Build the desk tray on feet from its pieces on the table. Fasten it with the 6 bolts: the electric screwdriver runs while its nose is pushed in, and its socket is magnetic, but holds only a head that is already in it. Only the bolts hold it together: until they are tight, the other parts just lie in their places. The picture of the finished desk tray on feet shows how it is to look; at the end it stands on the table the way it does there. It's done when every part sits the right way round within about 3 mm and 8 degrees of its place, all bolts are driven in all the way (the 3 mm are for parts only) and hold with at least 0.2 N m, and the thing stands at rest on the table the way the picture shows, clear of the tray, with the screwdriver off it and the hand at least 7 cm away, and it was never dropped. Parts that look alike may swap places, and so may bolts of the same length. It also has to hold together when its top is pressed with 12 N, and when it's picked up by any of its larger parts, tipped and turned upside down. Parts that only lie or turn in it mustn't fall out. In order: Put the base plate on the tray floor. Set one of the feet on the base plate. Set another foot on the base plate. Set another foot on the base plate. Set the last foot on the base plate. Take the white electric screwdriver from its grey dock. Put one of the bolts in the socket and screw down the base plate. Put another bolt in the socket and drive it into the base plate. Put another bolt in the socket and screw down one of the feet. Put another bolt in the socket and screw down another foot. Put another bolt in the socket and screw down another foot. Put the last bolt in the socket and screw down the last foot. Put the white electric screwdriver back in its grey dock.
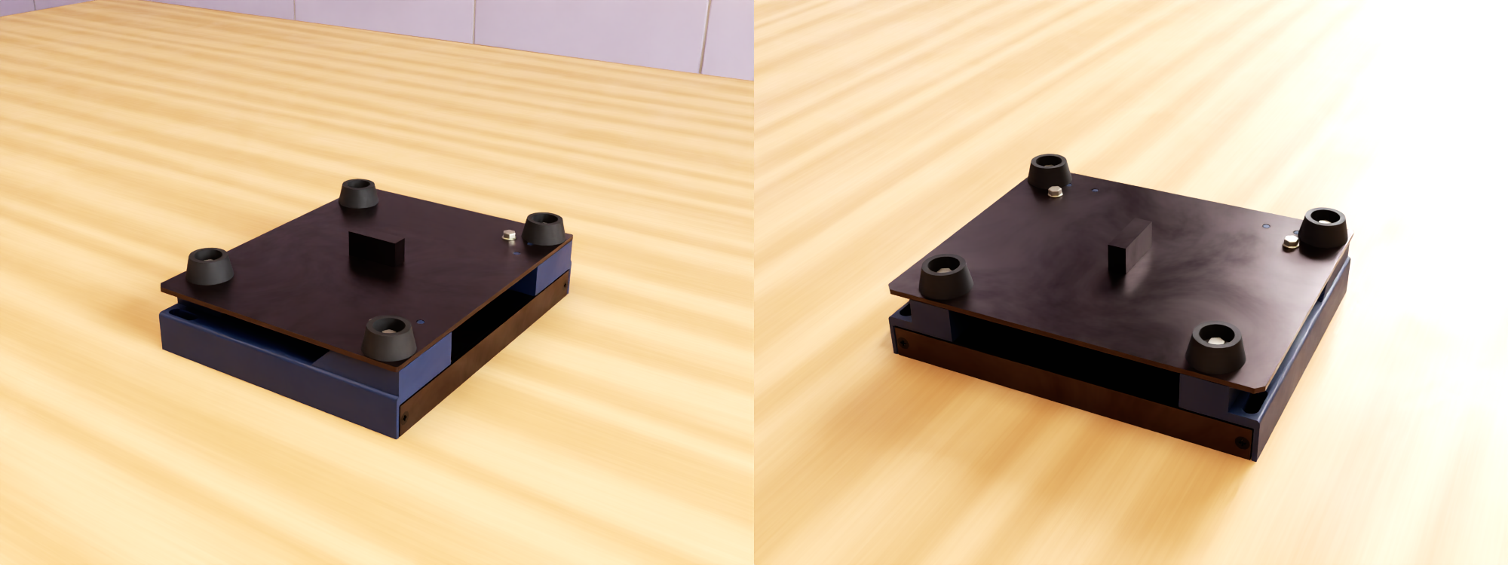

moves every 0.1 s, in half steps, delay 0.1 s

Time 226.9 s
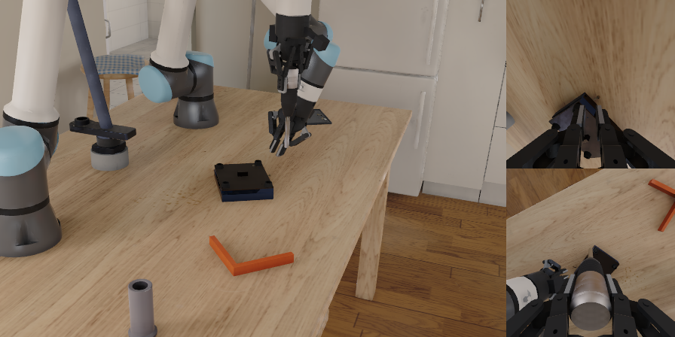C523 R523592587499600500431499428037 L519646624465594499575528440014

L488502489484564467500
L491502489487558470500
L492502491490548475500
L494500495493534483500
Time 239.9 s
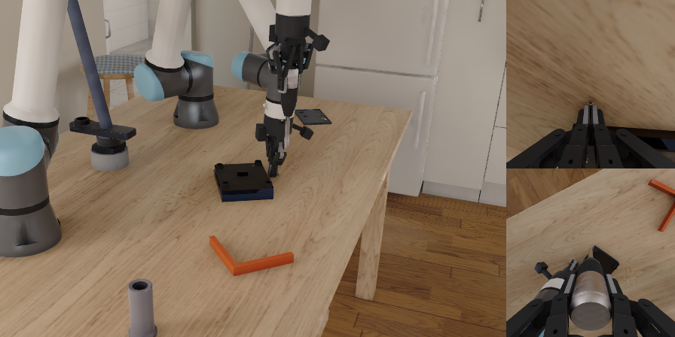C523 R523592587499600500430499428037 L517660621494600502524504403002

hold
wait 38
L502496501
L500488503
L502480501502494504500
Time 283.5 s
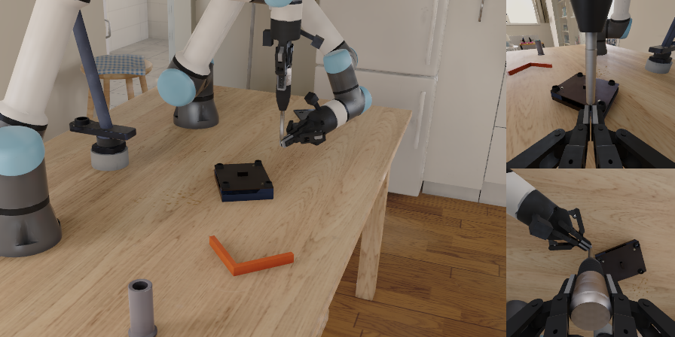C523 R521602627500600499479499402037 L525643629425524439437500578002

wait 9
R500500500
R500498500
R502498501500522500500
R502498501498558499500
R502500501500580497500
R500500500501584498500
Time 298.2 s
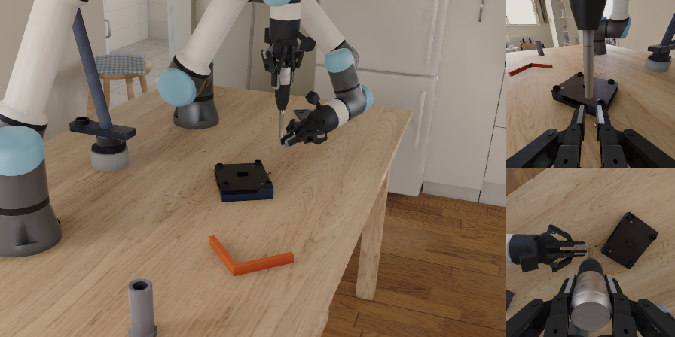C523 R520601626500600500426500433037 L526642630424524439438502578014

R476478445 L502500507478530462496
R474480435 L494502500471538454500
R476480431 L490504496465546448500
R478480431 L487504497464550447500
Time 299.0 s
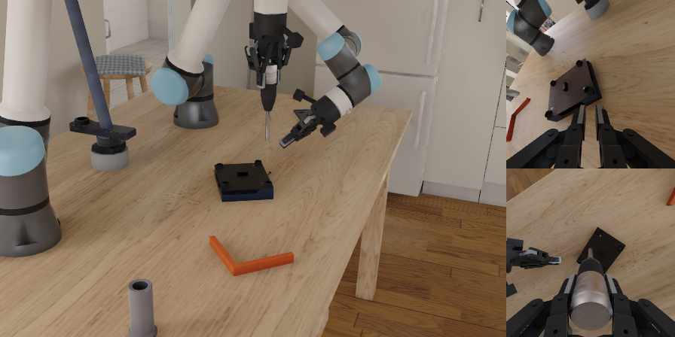C523 R511594600500600500426500433037 L524643631423556469511560579013

R491492471 L488506495470558455500
R495496482 L490504494470560455500
L488506492472560457500
L488506492473560458500
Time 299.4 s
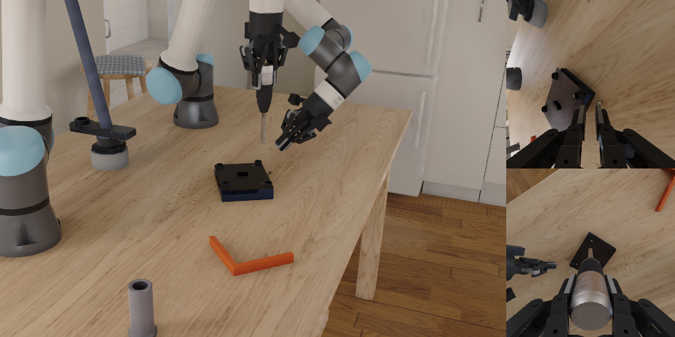C523 R508592593500600500426500433037 L522645630435574485562564546013

L490506494473562458500
L490506494475562459500
L488506492479562460500
L488504492482562460500
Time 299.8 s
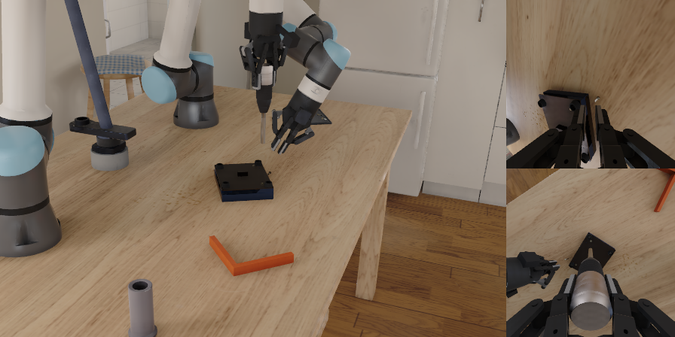C523 R508592592500600500426500433037 L520646628455589494589545497013

L490504494483562461500
L491504492485560463500
L491502492489552467500
L491502495492542472500
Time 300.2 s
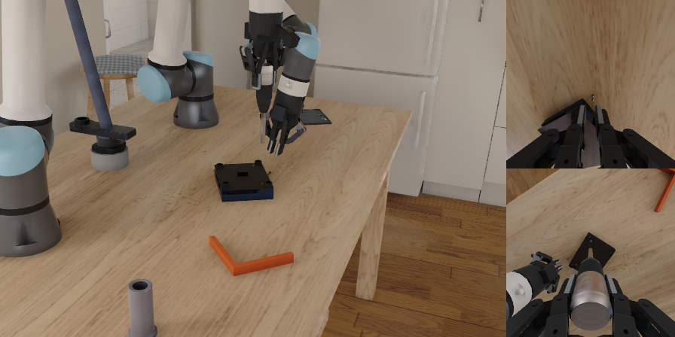C523 R508592592500600500426500433037 L518647626480598497585515450013

L493502496496530480500
L497502497498516487500
hold
L498500499498502499500
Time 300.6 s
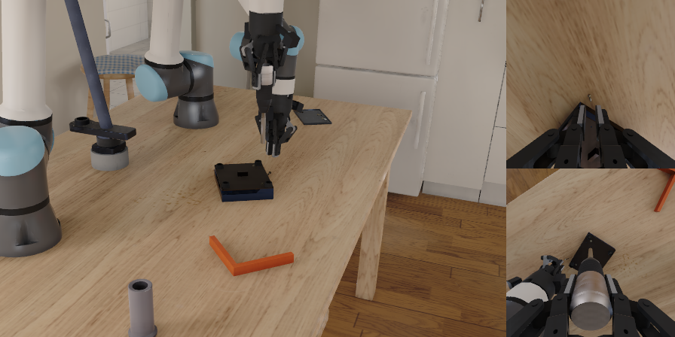C523 R508592592500600500426500433037 L517647625495600496572501431013

hold
hold
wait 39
L500504500
L500516503
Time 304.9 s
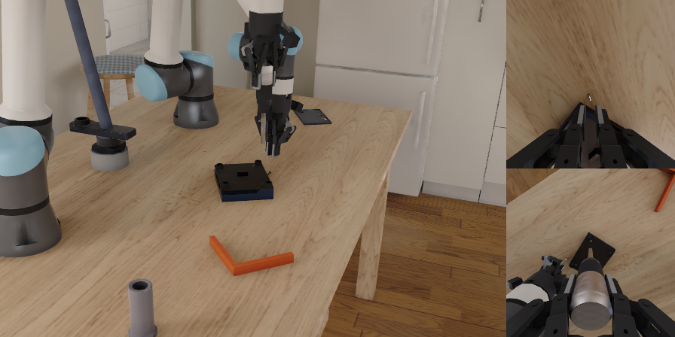C523 R508592592500600500426500433037 L516648625496600496571500430013

L500526503
L499528502
L497528503502500501500
L499526502
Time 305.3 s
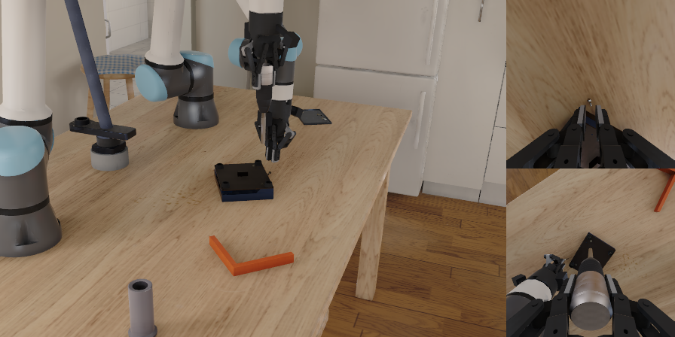C523 R508592592500600500426500433037 L516652626495600496571500430013

L499524502
L500522500
L500520500
L500518500
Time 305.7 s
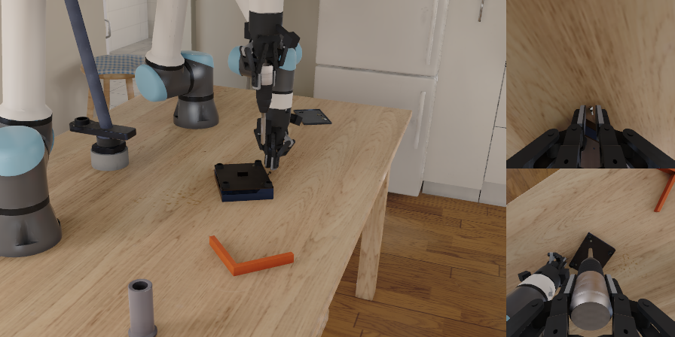C523 R508592592500600500426500433037 L516658626495600496571501430013

L500514500
hold
L500502500500500500494
hold
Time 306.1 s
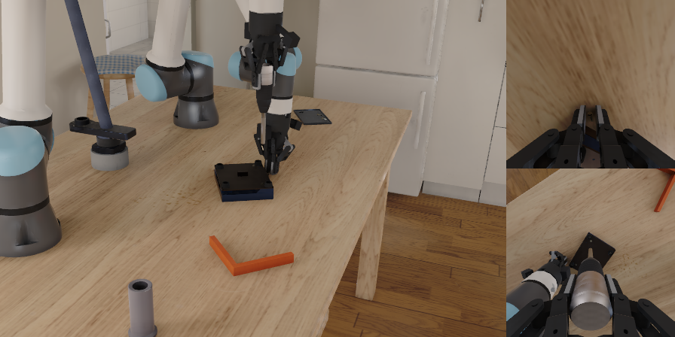C523 R508592592500600500426500433037 L516660626495600496571501430013

hold
hold
L500500500500500500497
hold
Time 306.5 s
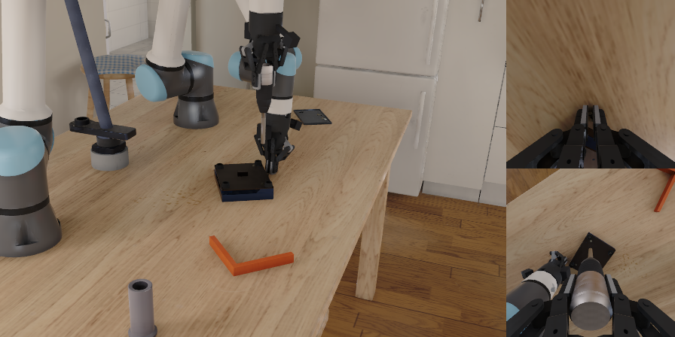C523 R508592592500600500426500433037 L516660626495600496571501430006

hold
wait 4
L507500501
L513500503
L517500505
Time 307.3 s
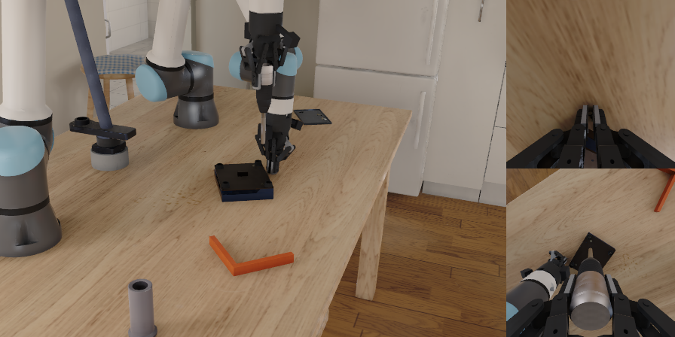C523 R508592592500600500426500433037 L517660626495600496571501430006

L523500504
L521500503
L517500502
L509500502
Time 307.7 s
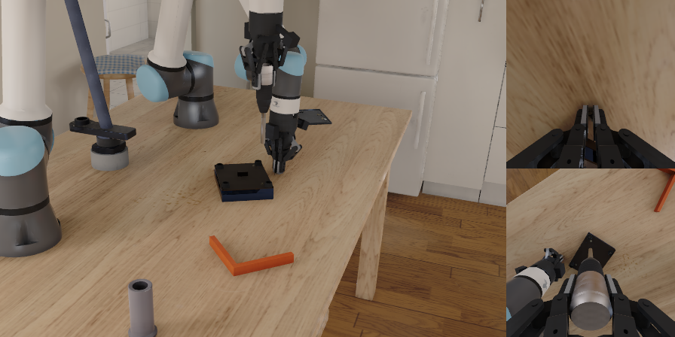C523 R508592592500600500426500433037 L521660627495600496571501430006

L503500503500500500505
hold
hold
hold
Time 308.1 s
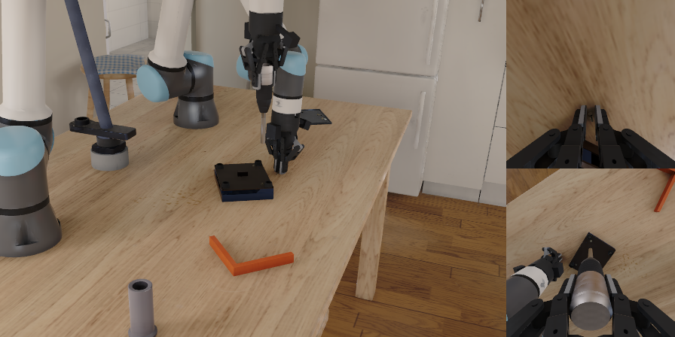C523 R508592592500600500426500433037 L522660627495600496571501430011

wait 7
L498500499
L497494495498496499500
L492490491498494499503
L488486487500494500503
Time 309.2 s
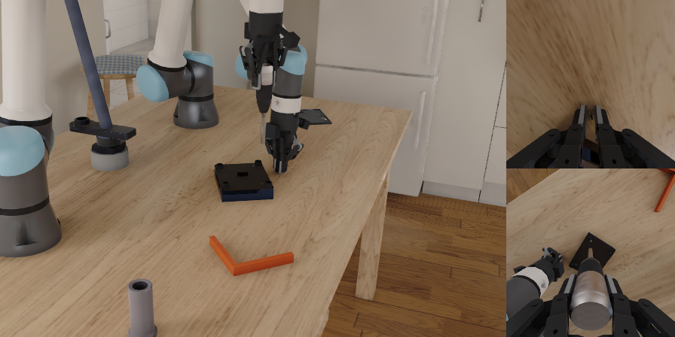C523 R508592592500600500426500433037 L522660626495600496573500431011

L488486484500492500497
L491486486498492499500
L494490492
L497494497500498500500
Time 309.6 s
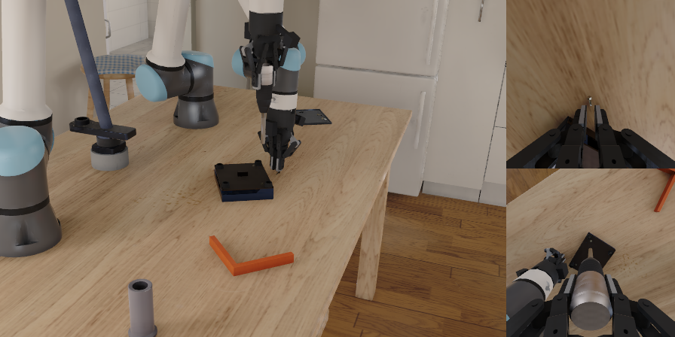C523 R508592592500600500426500433037 L519657623496600495576500435010

hold
hold
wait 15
L500502500502494501500
L501506498503488503500
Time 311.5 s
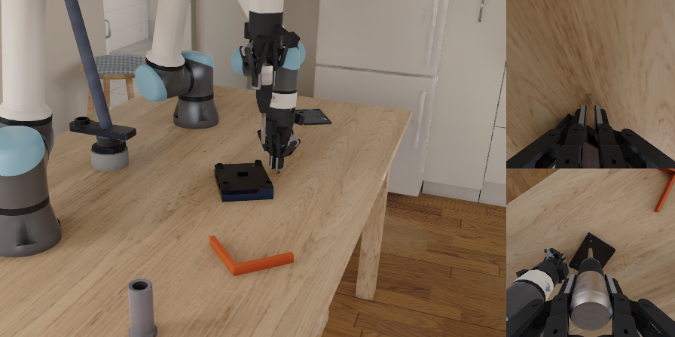C523 R508592592500600500426500433037 L519656623496600495577500436010

L501508498505484504500
L501508498503482505500
L501510498502488504500
L500512500
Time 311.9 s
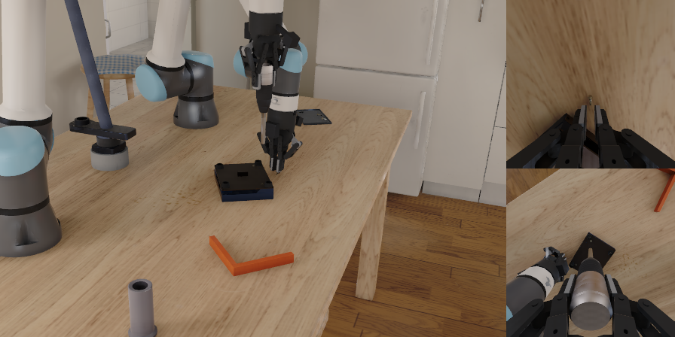C523 R508592592500600500426500433037 L519658623494600497583503445010

L500512500
L500512500
L500512500
L500512500
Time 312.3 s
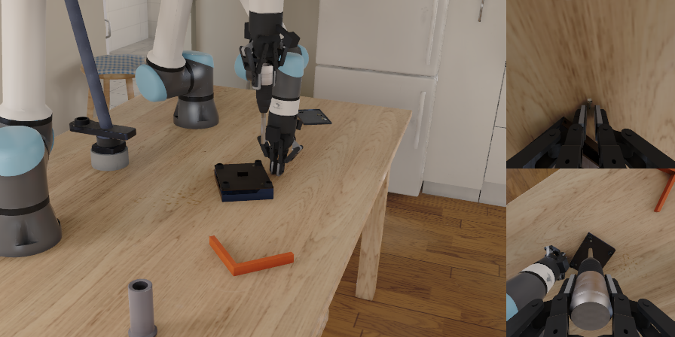C523 R508592592500600500426500433037 L519660623493600497584504446010

L500500500
hold
hold
hold
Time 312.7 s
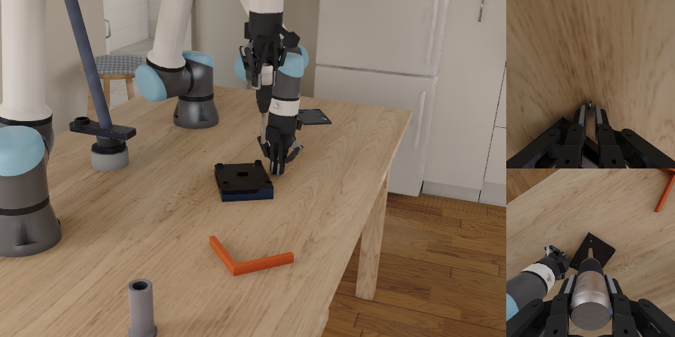C523 R508592592500600500426500433037 L520660623493600497584504446010

hold
hold
L500500500500500500490
hold
hold
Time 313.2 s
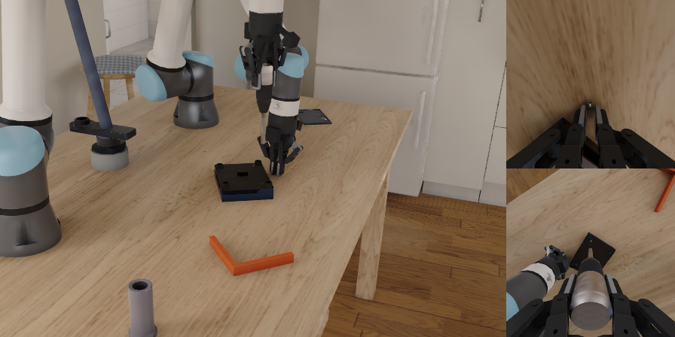C523 R508592592500600500426500433037 L520660623493600497584504446009

hold
hold
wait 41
L499496502
L499488502500498500500
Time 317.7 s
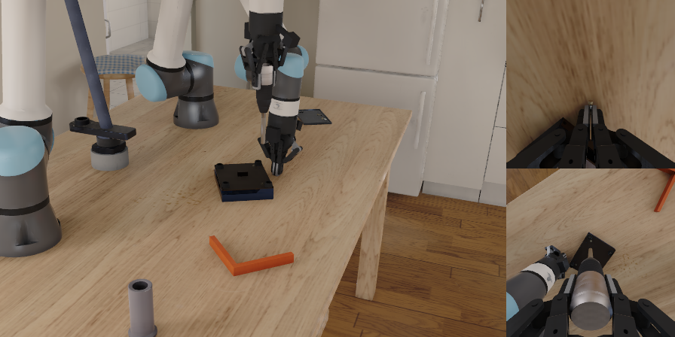C523 R508592592500600500426500433037 L520660623493600497584504446001

L499478502502492504500
L502474501502484510500
L503474503505474518500
L502478504508462528500
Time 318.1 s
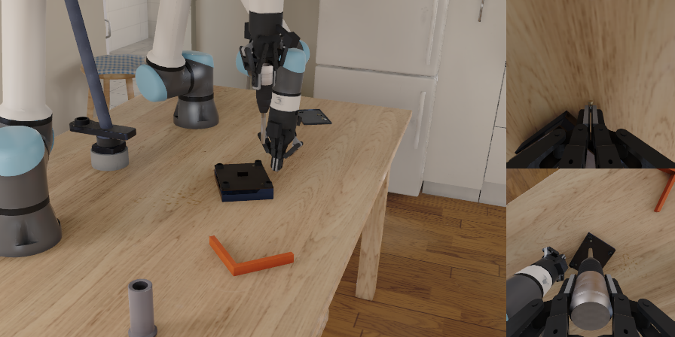C523 R508592592500600500426500433037 L519656623490600497587507452002

L503482505511452533500
L503490505514444536500
L503492505515440540500
L505490507517442539500
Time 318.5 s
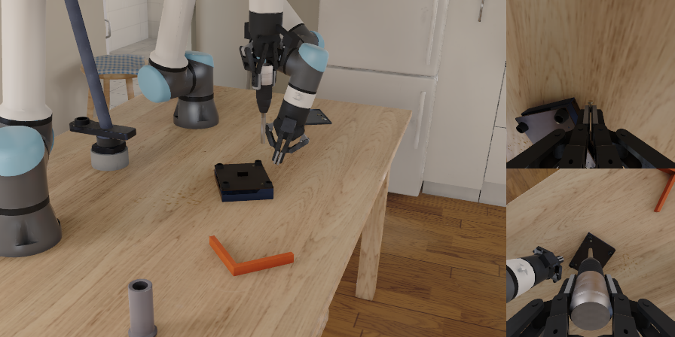C523 R508592592500600500426500433037 L520653624469595498594530486002

R503498505500498500500 L506490508518442540500
R505498512500492500500 L505490510523442541500
R512500526500486500500 L503492508524442542500
R520500538500478500500 L505492507524442542500
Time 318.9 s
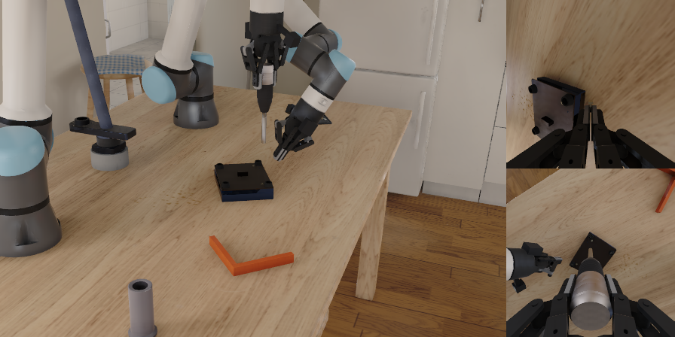C523 R509592594500600499428500431037 L521650626446583491578554532002

R526500552500470500500 L505490507526444544500
R530498563500466500500 L508490507528444543500
R530498569500464500500 L508490507530446545500
R532500570502462501500 L506490505530446548500
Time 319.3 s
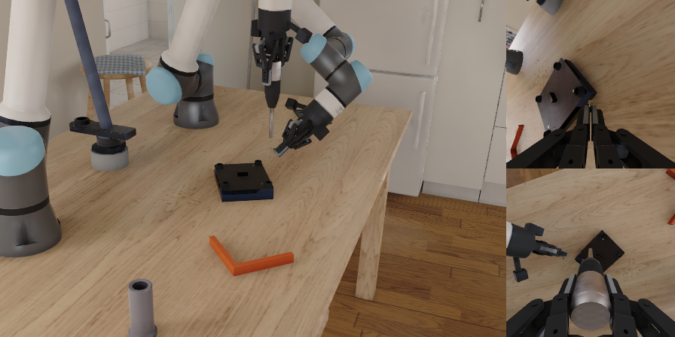C523 R514592605500600499444499417037 L522648627429567479536562570002

R530502566503464500500 L506490502530448548500
R528508562501466498500 L506490505532450549500
R523512552500472500500 L506490505532452552500
R517516539500480500500 L507490504530454553500
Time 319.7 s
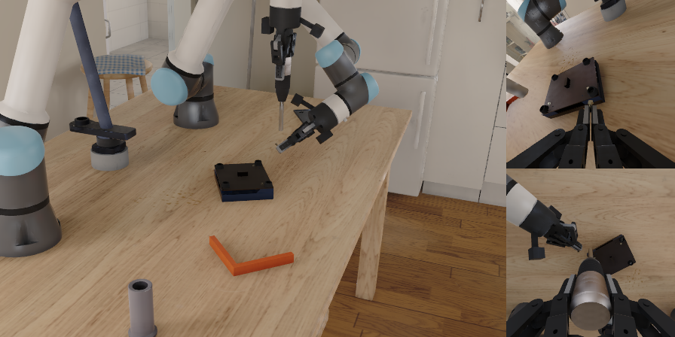C523 R521593619500600499469499405037 L523646628420546461484545588002

R511516521501490498500 L507490504529458549500
R505514510501496498500 L506492505526464544500
R500508503 L505494504519474536500
L503496503513482525500
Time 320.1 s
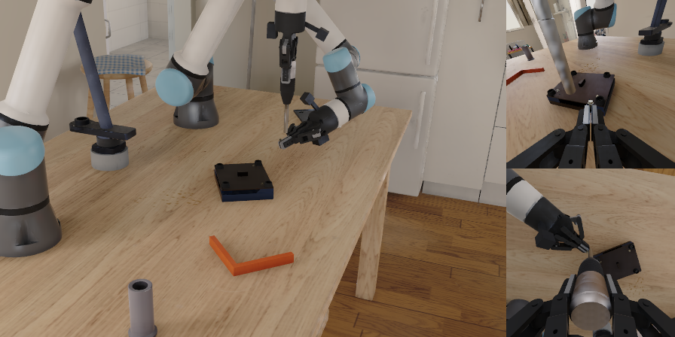C523 R524597625500600499478499402037 L524643629422528444445512583002

L503498503508490512500
hold
hold
hold
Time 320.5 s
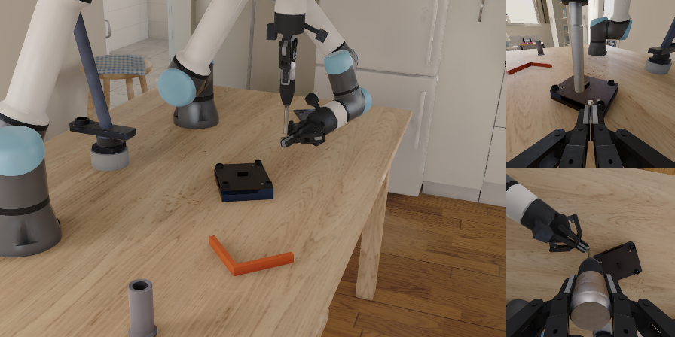C523 R524598625500600499478500402037 L525643629424523439437499578002

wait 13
L498500499497500503500
L498500499495500506500
R501498498502500501500 L497502497492500509500
R503498500 L498504496489500512500
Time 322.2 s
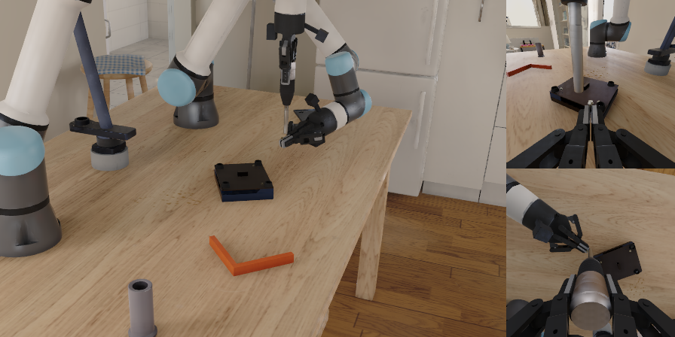C523 R524598625500600499478500402037 L524643629424520438437499578002

R503498500 L498504496489500512500
L498502499492500509500
L498500499495500506500
hold
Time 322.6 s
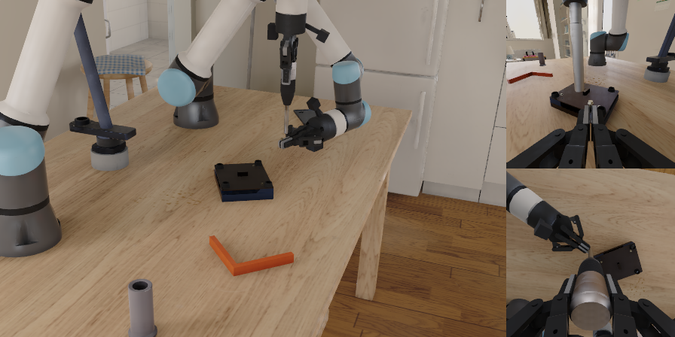C523 R524598625500600500478500402037 L524643629423510437437500578002

hold
hold
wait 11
R495504506
R487512512
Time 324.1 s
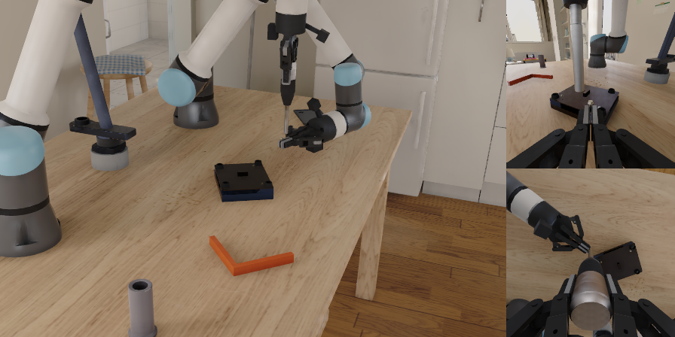C523 R524598625500600500478500402037 L524643628423508437437500578002

R487514512
R493512508
R499508502
R500502500
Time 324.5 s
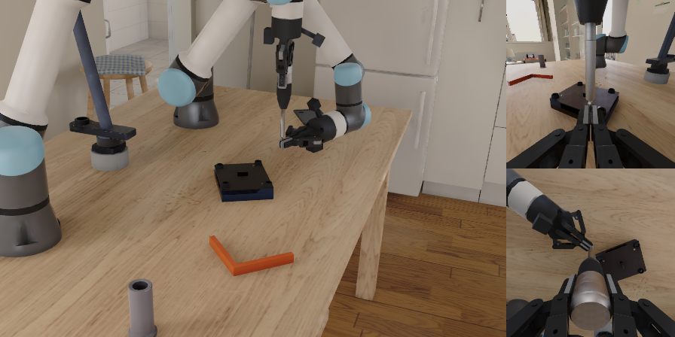C523 R522601627500600500478500402037 L524643628423508437437500578002

hold
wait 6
R500500500
hold
R500502500
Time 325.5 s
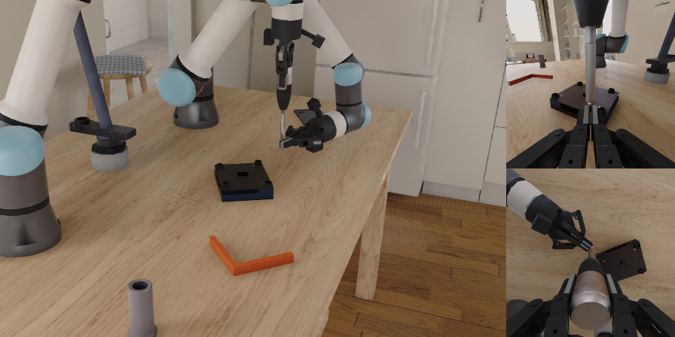C523 R522601627500600500478500402037 L524643628423508437437500578002

hold
R500502500
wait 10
R500500500
R500498500499512502500
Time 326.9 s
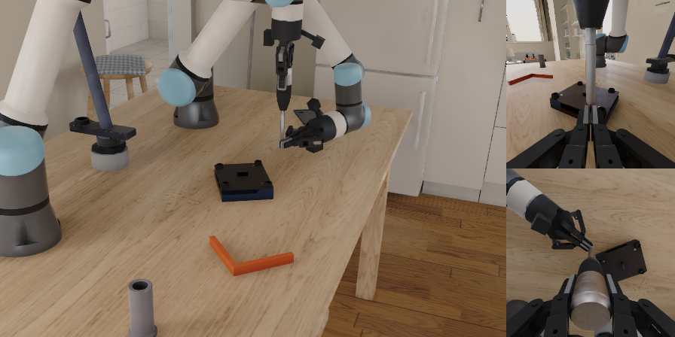C523 R522602627500600500478500402037 L524644628423509437437500578002

R500498500500546500500
R500500500500576500500
R500500500500584500500
R500500500500570500500
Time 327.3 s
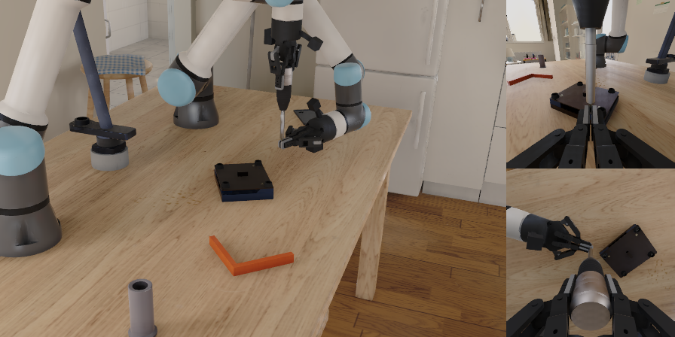C523 R522602627499600500441500419037 L524643628423509437437500578002

R500500500
R500502500500502500500
R500500500500492500500
R500500500500494500500
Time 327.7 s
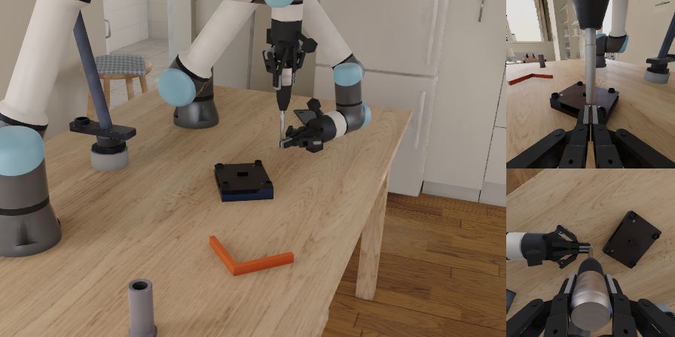C523 R522602627500600501426500433037 L524644628423509437437500578001

R500500500500496500500
R500498500
hold
hold
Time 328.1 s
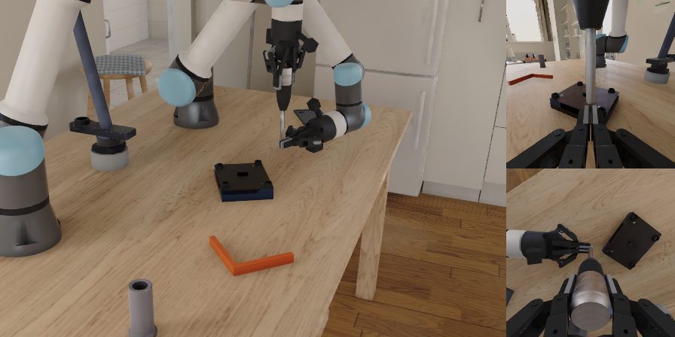C523 R522602627500600501428500431037 L524643628423508437437500578002

hold
hold
hold
hold
hold
hold
hold
R500498500
hold
hold
hold
hold
hold
hold
hold
hold
hold
R500496500
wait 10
R500500500
R499500502500514500500
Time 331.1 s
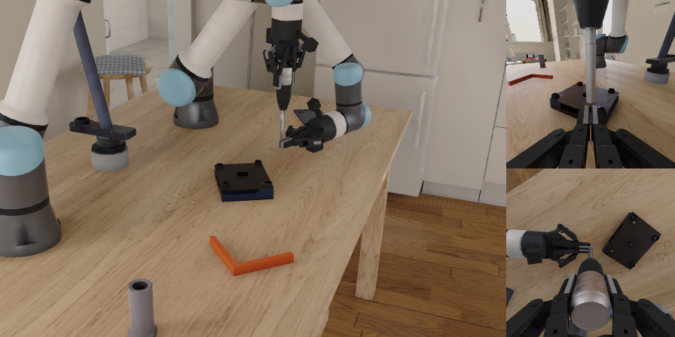C523 R522602627500600501428500431037 L524643628423508437437500578002

R499500502500548500500
R500500500500574500500
R500500500502584501500
R500498500502572501500
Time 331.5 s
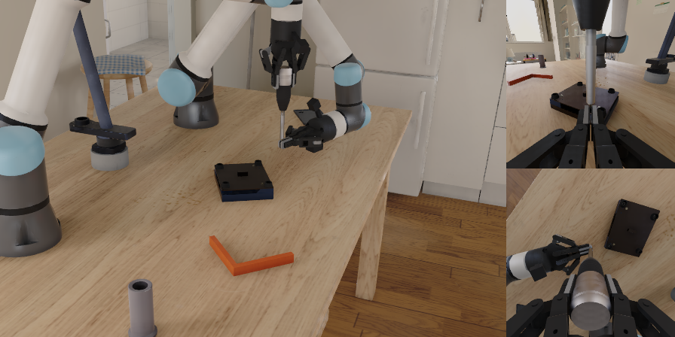C523 R522602628500600501406500466037 L524643628423508437437500578001

R499498502
R499500502500504500500
R500500500500492500500
R500498500502492501500
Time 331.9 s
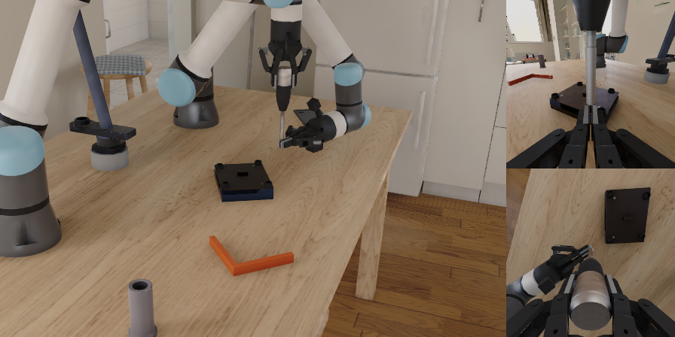C523 R522602628501600501401501487037 L524643628423508437437500578002

R500496500
hold
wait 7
L500502500500500500514
L500502500500500500508
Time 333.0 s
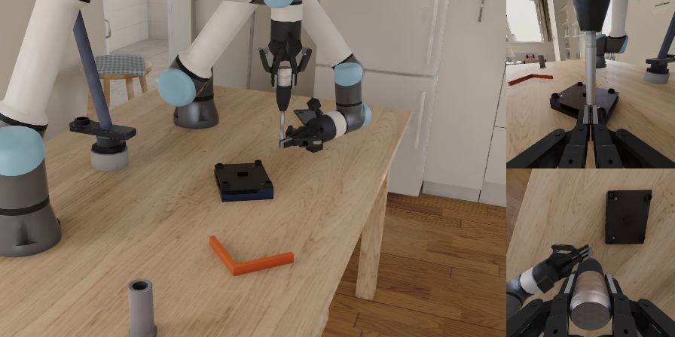C523 R522602628500600501401501484037 L524643628423508437437500578002

hold
hold
hold
hold
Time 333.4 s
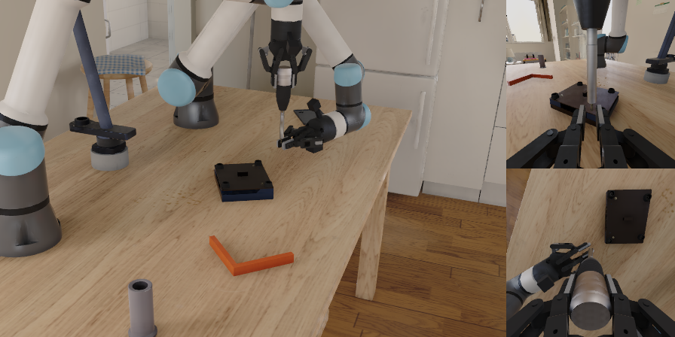C523 R522602628500600501401500484037 L524644628423508437437500578014

hold
hold
hold
hold
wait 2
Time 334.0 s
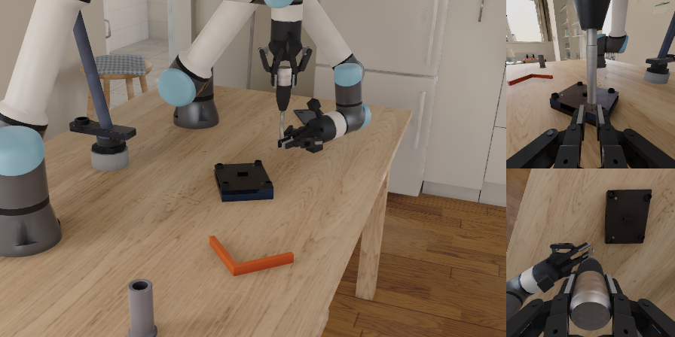C523 R522602628500600501401500484037 L524644628423508437437500578014

hold
hold
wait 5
R498494499 L503498503
R494490495500498500500 L509498508502500501496
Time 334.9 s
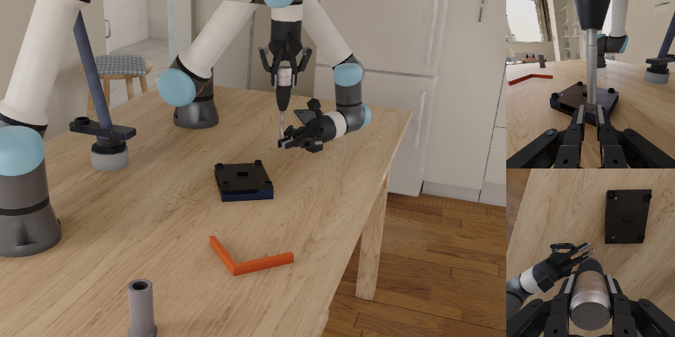C523 R522602628500600501401500484037 L524644628423508437437500578014

R487486494500490500500 L517498526507500501500
R478488492498482499500 L521498545511500502500
R471490488498470499500 L521496567521500503500
R463494484500456500500 L521498582532500506500
